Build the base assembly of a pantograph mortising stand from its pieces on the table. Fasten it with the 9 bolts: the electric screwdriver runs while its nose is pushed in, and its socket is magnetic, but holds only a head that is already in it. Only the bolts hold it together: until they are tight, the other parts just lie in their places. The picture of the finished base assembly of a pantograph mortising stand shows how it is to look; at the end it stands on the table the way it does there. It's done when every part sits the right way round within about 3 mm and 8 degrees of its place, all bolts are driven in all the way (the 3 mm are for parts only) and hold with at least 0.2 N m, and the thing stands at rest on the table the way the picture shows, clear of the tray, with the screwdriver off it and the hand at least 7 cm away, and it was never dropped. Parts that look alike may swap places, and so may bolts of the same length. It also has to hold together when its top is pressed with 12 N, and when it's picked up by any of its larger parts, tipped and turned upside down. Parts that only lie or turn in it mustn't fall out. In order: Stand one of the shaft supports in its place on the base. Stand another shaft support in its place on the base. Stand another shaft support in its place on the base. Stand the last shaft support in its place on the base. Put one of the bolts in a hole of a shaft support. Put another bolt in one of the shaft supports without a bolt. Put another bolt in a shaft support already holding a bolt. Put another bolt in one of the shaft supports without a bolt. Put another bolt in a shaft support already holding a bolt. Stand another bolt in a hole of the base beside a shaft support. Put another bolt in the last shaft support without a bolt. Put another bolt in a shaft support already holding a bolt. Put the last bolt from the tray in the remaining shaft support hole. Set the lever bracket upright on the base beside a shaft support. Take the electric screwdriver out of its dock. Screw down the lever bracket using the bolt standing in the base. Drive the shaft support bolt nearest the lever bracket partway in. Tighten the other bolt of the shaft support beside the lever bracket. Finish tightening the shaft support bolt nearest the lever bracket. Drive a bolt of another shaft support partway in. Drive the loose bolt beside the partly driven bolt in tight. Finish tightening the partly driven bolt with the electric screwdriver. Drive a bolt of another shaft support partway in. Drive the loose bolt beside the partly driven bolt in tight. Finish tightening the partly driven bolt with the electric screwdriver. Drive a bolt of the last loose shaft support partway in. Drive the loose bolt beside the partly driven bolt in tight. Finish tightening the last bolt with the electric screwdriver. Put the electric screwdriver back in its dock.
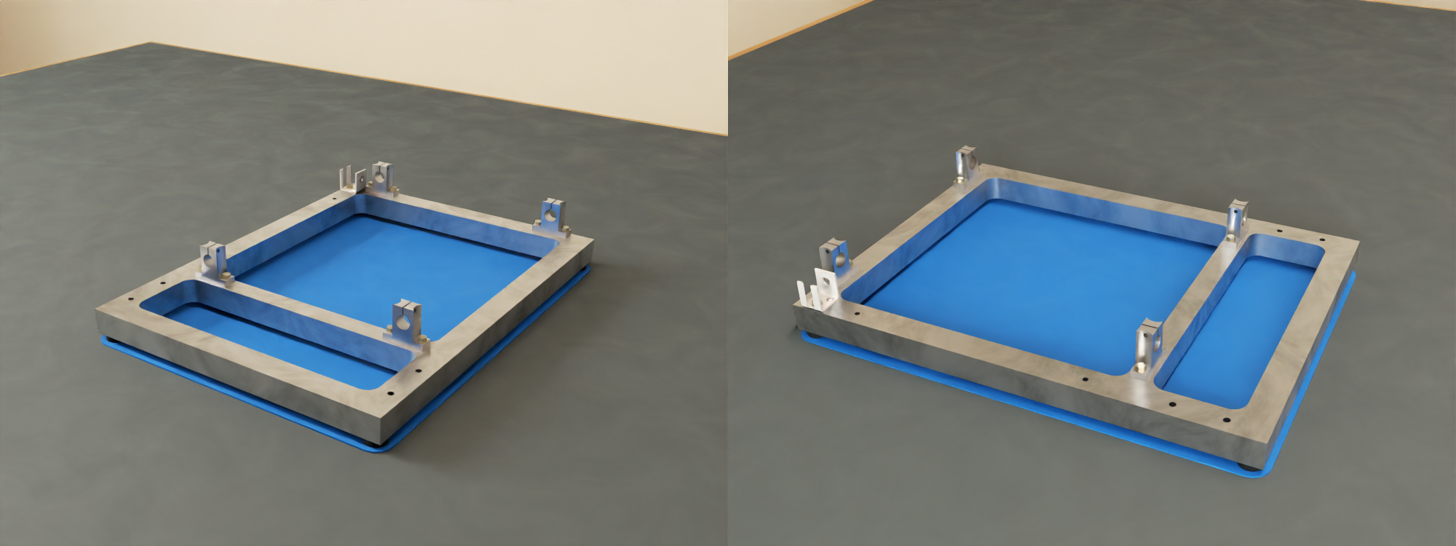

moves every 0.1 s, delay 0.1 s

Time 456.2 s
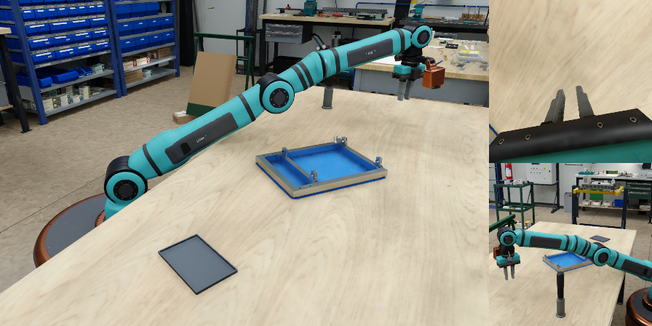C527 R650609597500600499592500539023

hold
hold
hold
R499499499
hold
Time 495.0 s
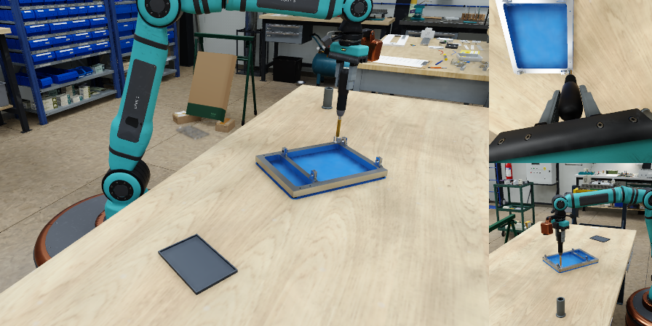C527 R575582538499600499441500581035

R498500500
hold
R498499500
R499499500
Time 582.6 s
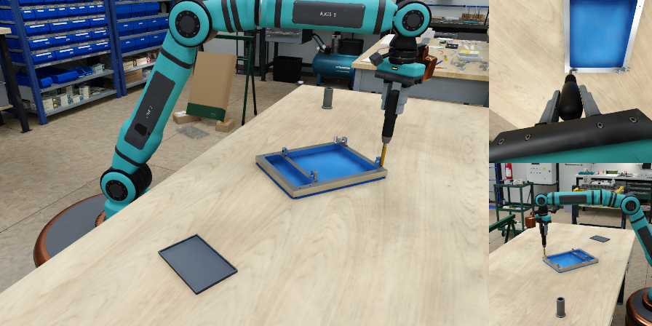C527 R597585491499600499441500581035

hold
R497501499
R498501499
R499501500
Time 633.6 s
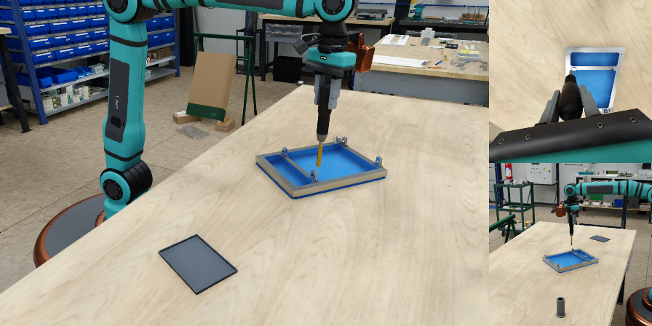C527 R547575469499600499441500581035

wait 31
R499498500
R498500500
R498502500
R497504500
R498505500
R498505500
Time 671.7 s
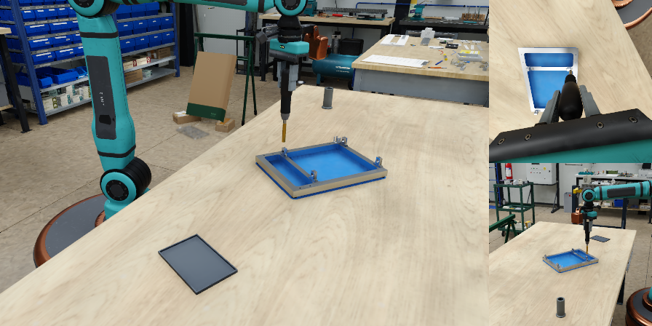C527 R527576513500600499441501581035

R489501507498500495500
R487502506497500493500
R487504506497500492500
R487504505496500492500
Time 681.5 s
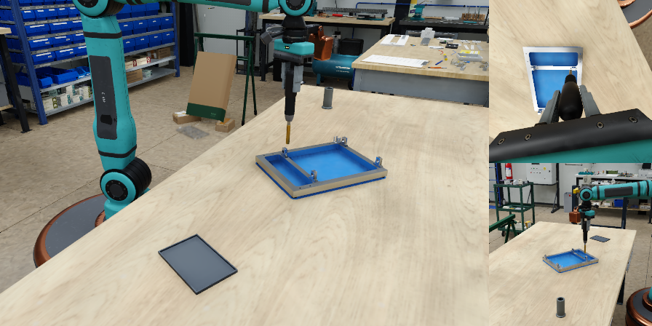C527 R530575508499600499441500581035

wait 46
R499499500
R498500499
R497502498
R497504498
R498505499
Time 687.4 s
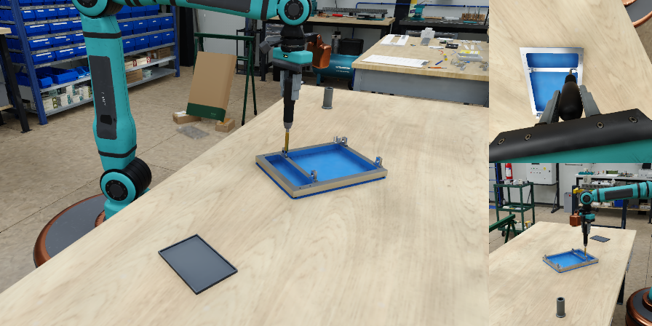C527 R530582507499600499441500581035

R498504500
R499503500
R499501500
hold
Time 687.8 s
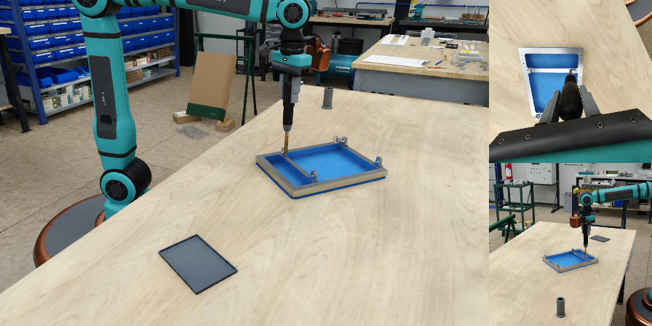C527 R529583507499600499441500581035

hold
hold
hold
hold
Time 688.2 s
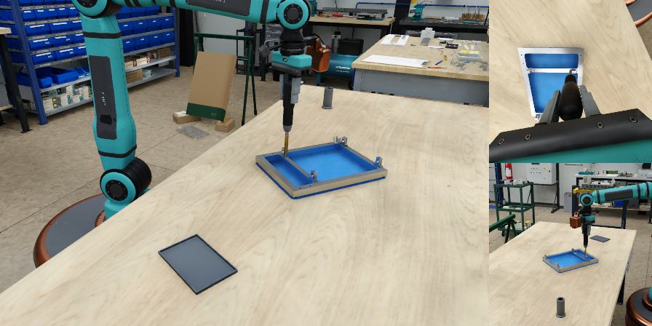C527 R529583507499600499441500581035

hold
hold
R499500500
R499501500
R500502500
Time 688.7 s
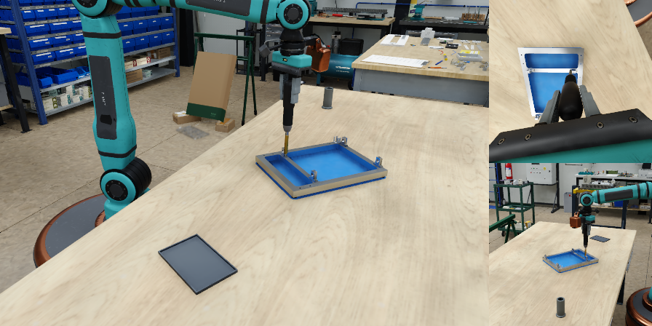C527 R529584507499600499441500581035

hold
R501500500
R501501500
hold
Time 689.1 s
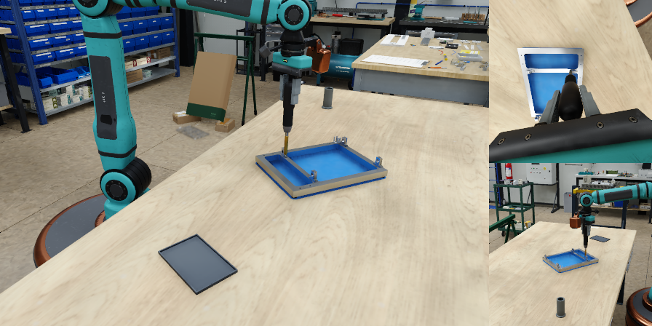C527 R530584507499600499441500581035

R500502500
R500503500
R500504500
R500504500
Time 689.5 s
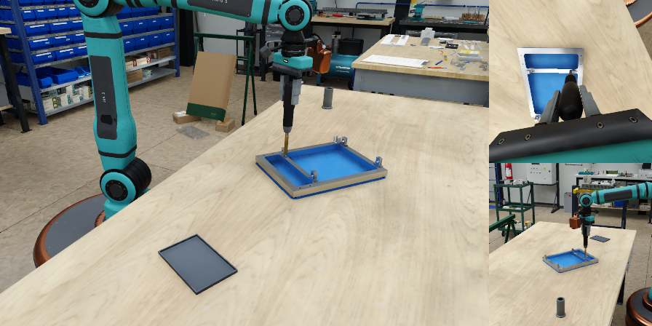C527 R530584507498600499441500581035

R501504500
R500503501
R500503501
R499503500
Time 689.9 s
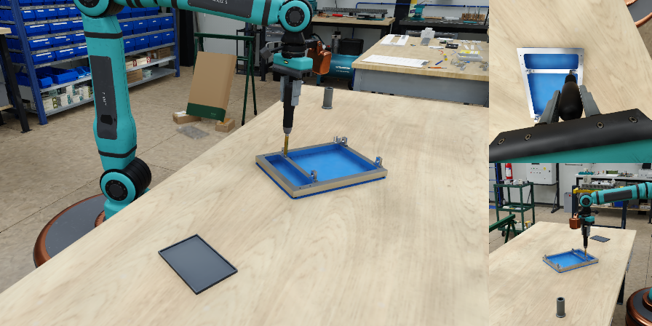C527 R530585507498600499441500581035

hold
hold
R500503499
hold
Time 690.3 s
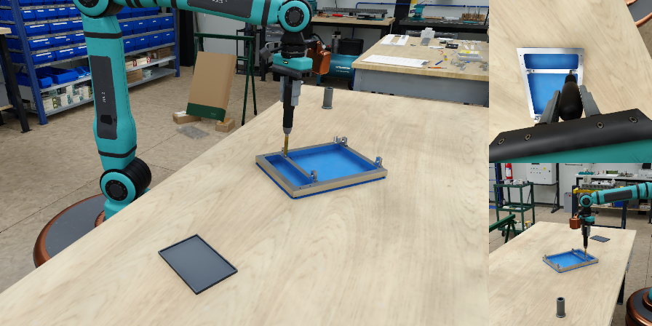C527 R530585507498600499441500581035

hold
R501504500
R501504501
R500504501
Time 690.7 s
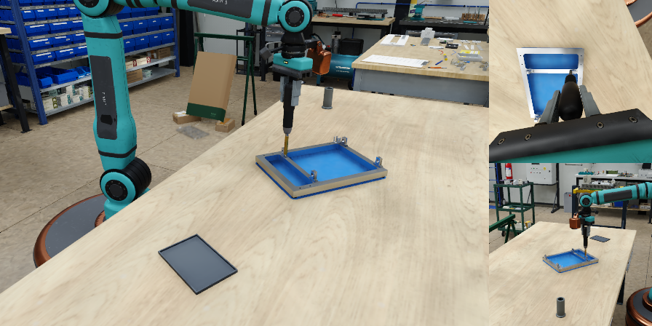C527 R530585507498600499441499581035

hold
hold
R499503500
hold
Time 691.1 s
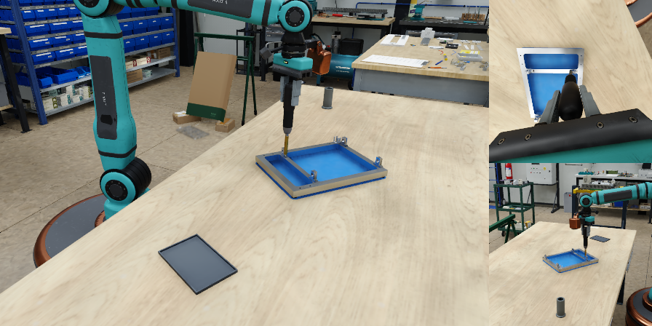C527 R530585507498600499441500581035

hold
hold
hold
hold
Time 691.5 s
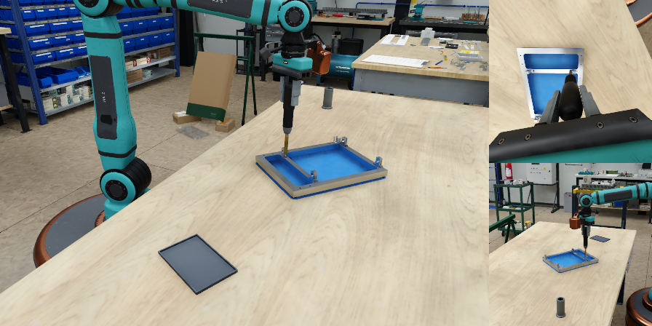C527 R530585507498600499441500581035

hold
hold
hold
hold
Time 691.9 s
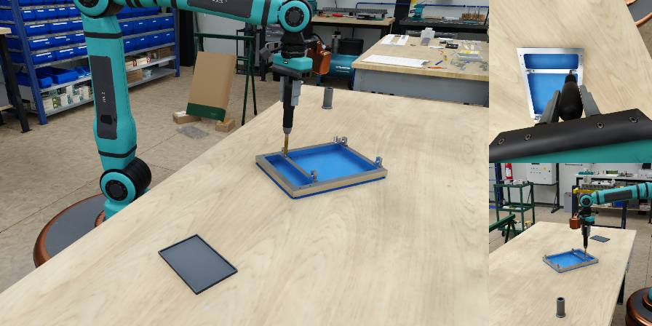C527 R530585507498600499441500581035

R500501500
R500498500
R500497500
R501497500
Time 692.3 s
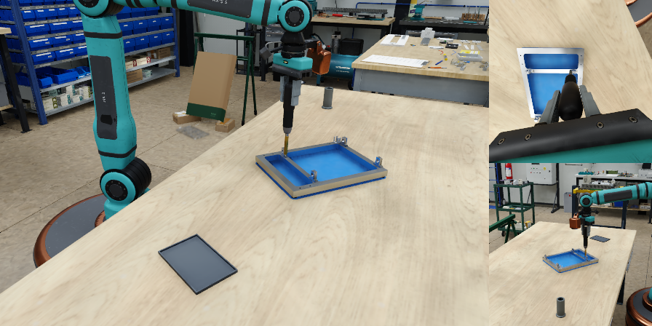C527 R530585507498600499441500581035

R502499501
R503499501
hold
hold
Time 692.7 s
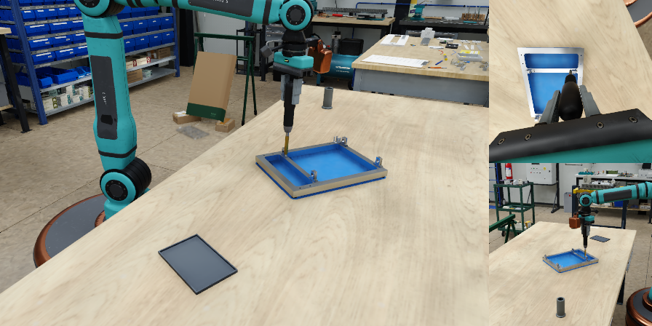C527 R530584507498600499441500581035

R499500501
R497501501
R497502500
R497503500
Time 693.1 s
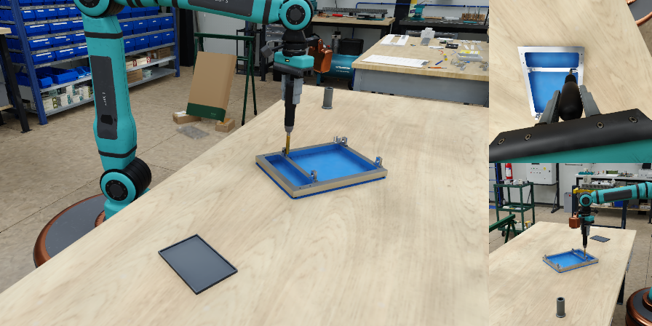C527 R531584508499600499441500581035

R497504500
R498505500
R499505500
R499505500
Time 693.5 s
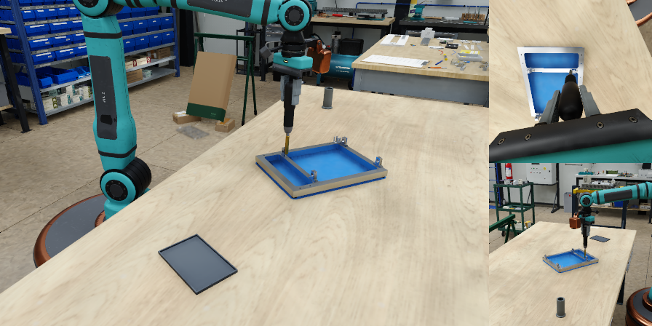C527 R530585507499600499441500581035

hold
hold
R499504501
R499504501
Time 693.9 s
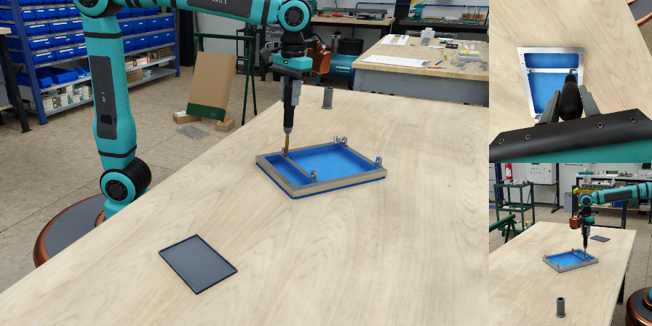C527 R530585507499600499441500581035

R499504501
R499504500
hold
R500504500
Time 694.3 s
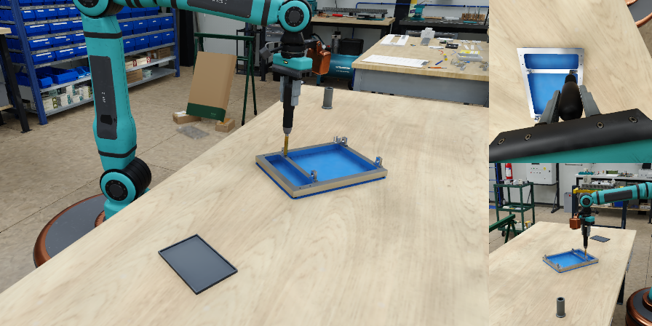C527 R530585507499600499441500581035

hold
hold
hold
hold
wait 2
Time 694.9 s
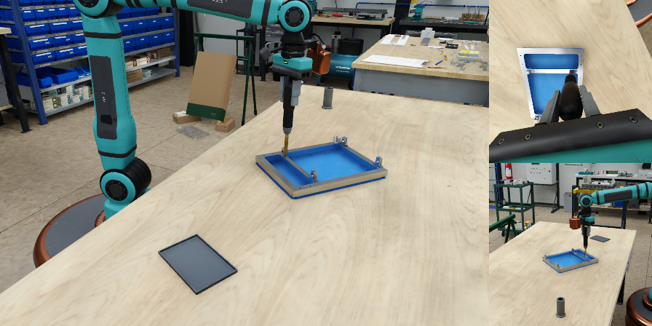C527 R530585507498600499441500581035

hold
R500502500
R500499500
R500498500
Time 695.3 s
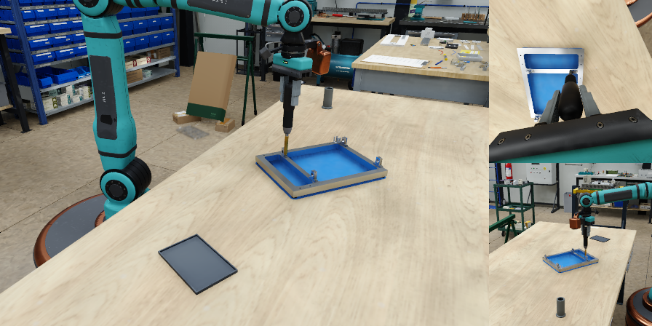C527 R530585507498600499441500581035

R501497501
R502498501
R503499502
hold
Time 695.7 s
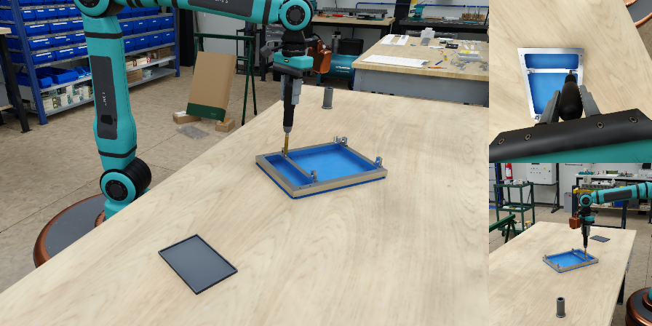C527 R530584507498600499441500581035

hold
R499501501
R498502500
hold
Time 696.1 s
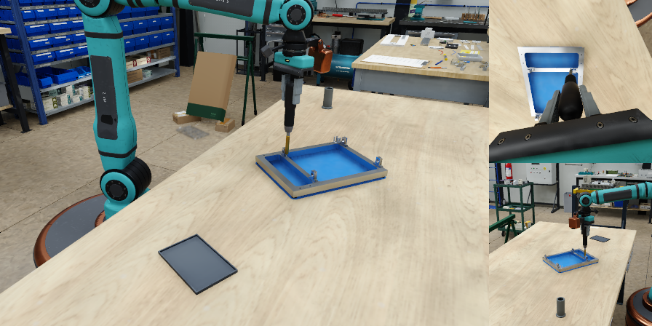C527 R531584508498600499441500581035

R498503500
R498504500
R498505500
R499505500
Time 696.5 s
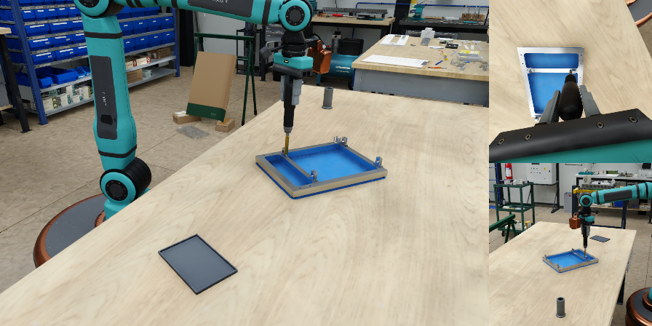C527 R530585508498600499441500580035

R499505499
hold
R499503500
R499502501
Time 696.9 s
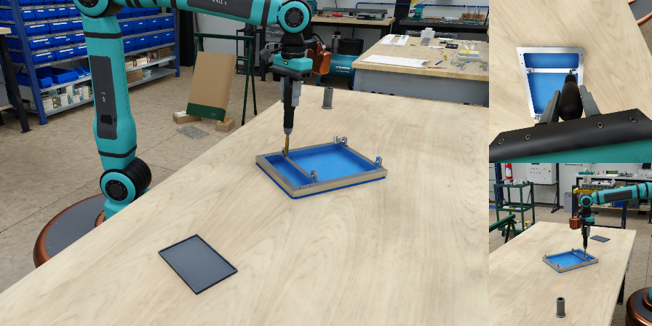C527 R530585507499600499441500581035

R499502502
R498502501
hold
hold
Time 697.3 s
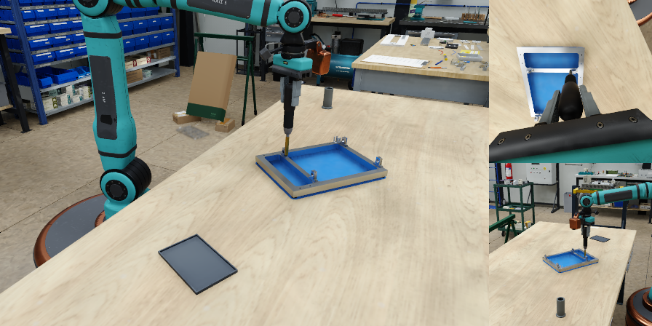C527 R530585508499600499441501580035

R499501500
hold
hold
hold
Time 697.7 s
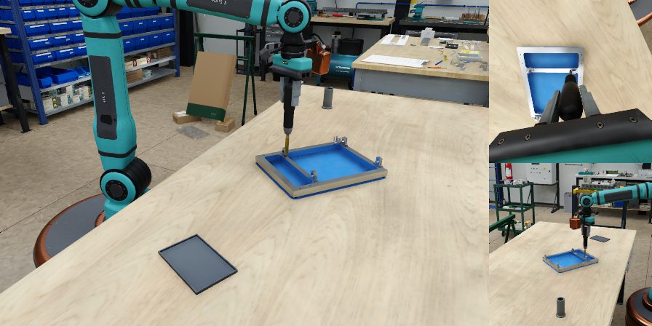C527 R530585508499600499441501580035

hold
hold
hold
hold
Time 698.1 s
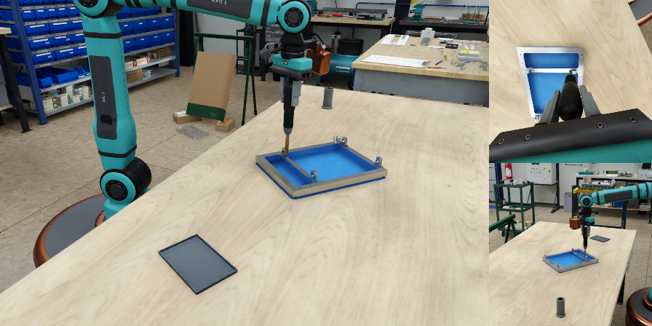C527 R530585508499600499441501580035

R499502500
hold
R499503500
hold
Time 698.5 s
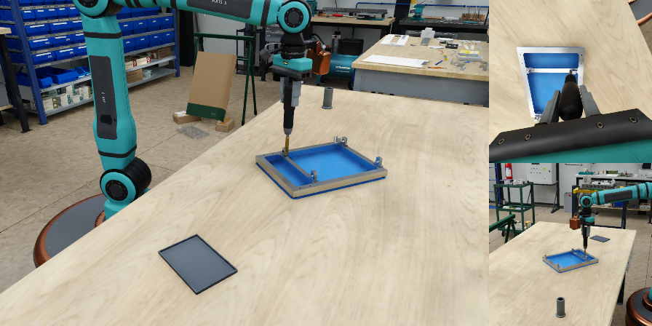C527 R530586507499600499441500580035

hold
hold
hold
R499502501
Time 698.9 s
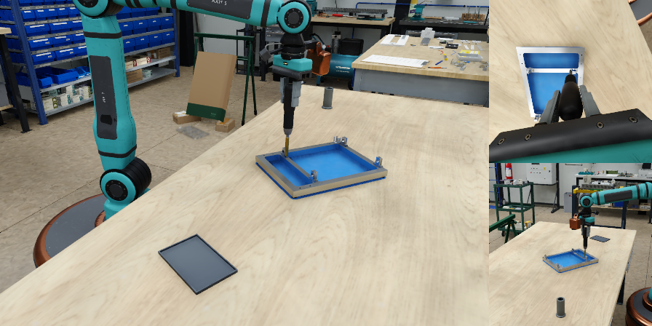C527 R530586507499600499441500580035

R499503501
hold
R499502500
R499502500
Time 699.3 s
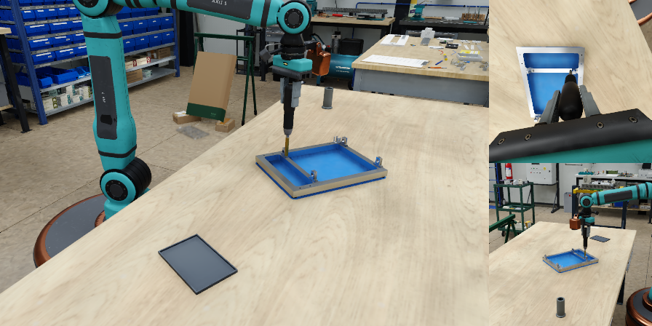C527 R530586508499600499441501580035

hold
hold
R499503500
hold
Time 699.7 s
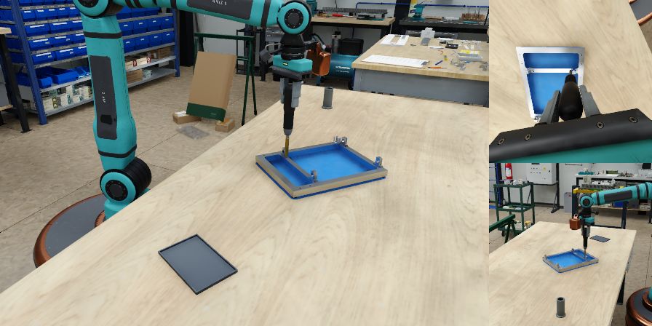C527 R530586508499600499441500580035

hold
hold
hold
hold
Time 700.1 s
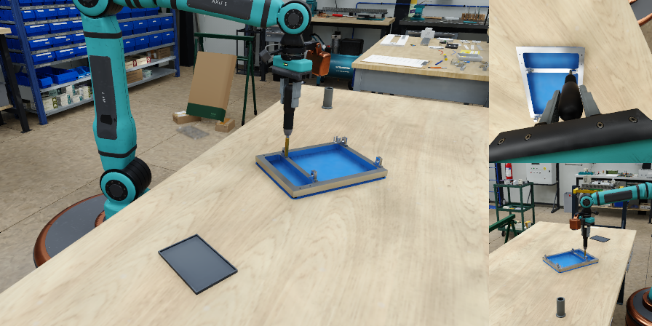C527 R530586507499600499441500580035

R499503501
hold
hold
hold
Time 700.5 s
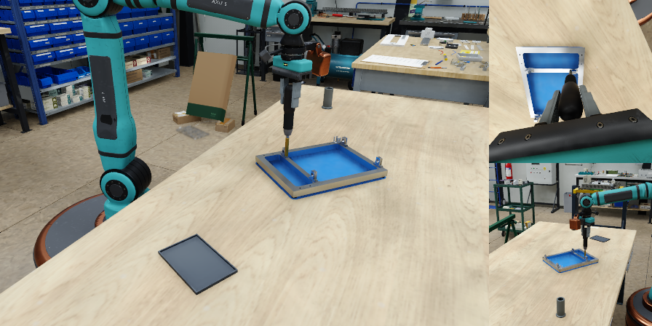C527 R530587508499600499441501580035

R499503500
hold
hold
hold
hold
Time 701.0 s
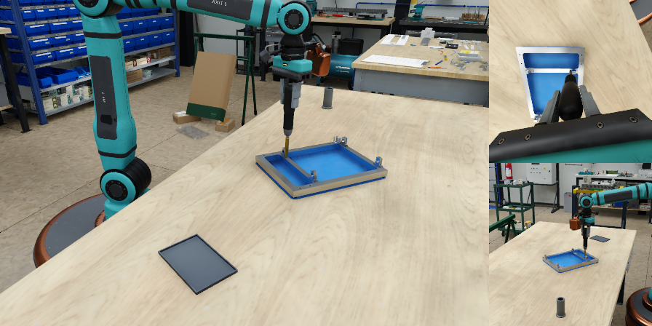C527 R530587508499600499441500581035

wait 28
R499502500
R499498501
R499492501
R499483500
R499472500
R498457500
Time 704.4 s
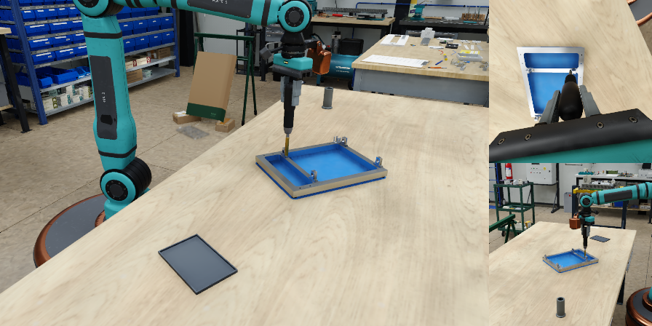C527 R530583508499600499441500581035

R497447501
R497440503
R497436505
R497433507
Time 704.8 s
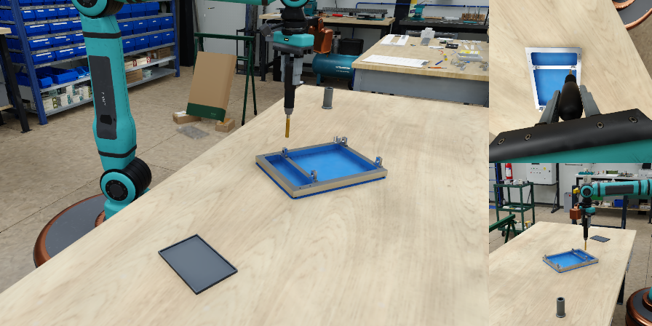C527 R530565508499600499441500581035

R498441509500501500500
R497475511
R496512512
R497541510500500501500
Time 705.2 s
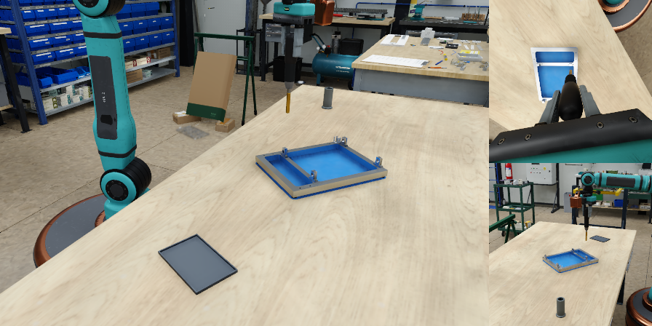C527 R529553511499600499441500581035

R498550507
R499547504
R499539503
R498528501
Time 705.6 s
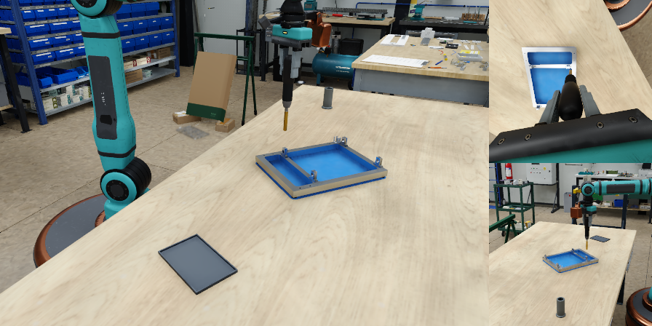C527 R529570513498600499441500581035

R498519500
hold
hold
hold
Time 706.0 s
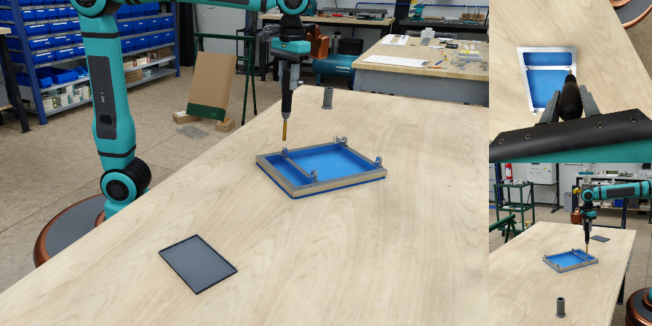C527 R529576513498600499441500581035

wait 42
R499500500
R498502500
R497504500
R497505501
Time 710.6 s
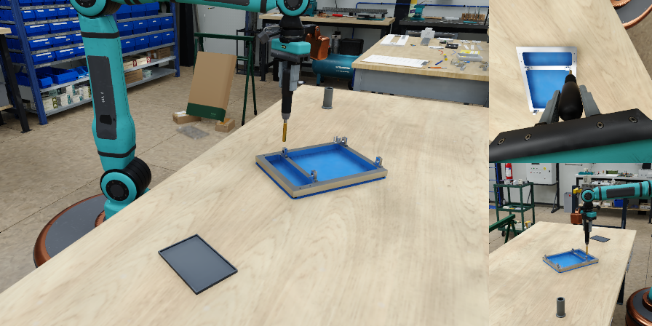C527 R529577513499600499441500581035

R497505501
R498505501
R498505500
R499505500
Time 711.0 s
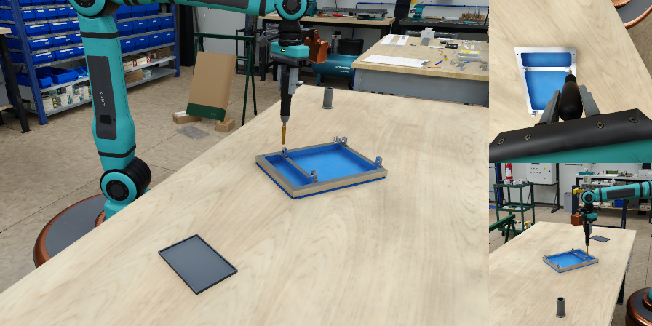C527 R528579513499600499441500581035

R499505499
R499505499
R499505498
R499504499
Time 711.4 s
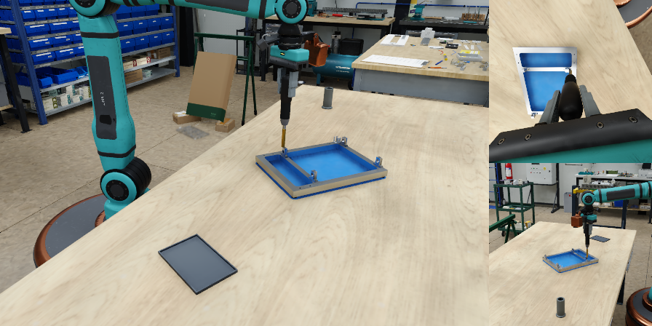C527 R528581513499600499441500581035

R499504499
R499503500
R499503500
R499502500
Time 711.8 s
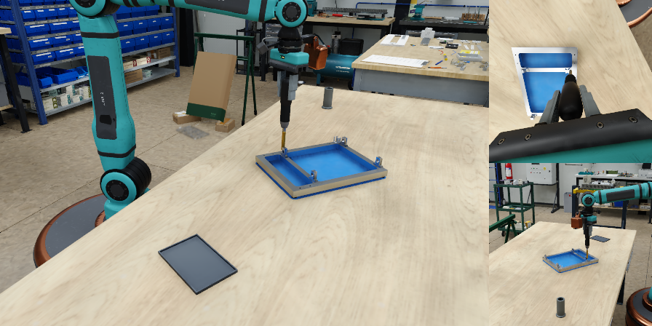C527 R528583513498600499441500581035

R499502500
hold
hold
hold
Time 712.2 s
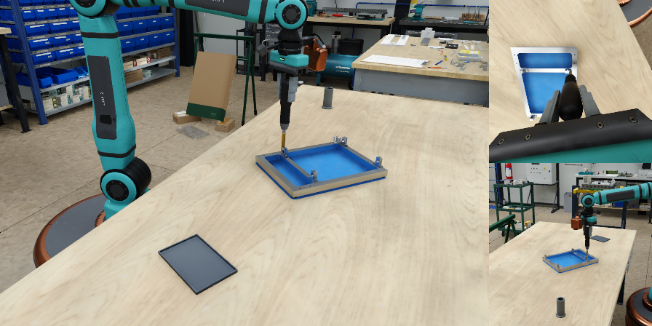C527 R528584513499600499441500581035

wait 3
R499499500
R499500500
R499502500
R499503500
R499503500
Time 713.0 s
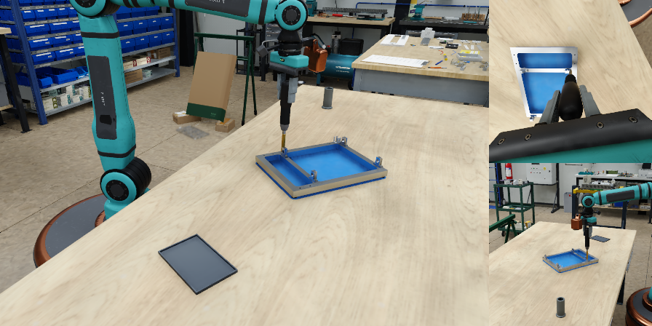C527 R528585513499600499441500581035

R499504500
hold
R499502500
hold
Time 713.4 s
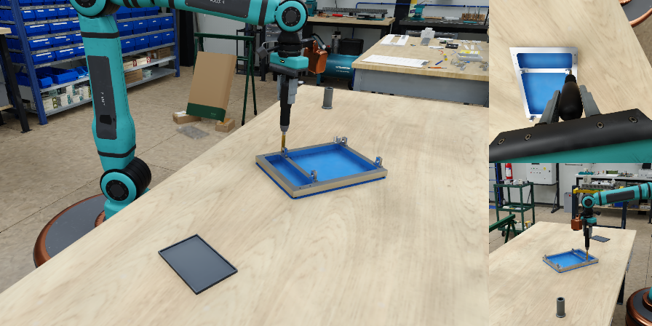C527 R528586513499600499441500581035

R499501501
R499502501
R499503500
hold
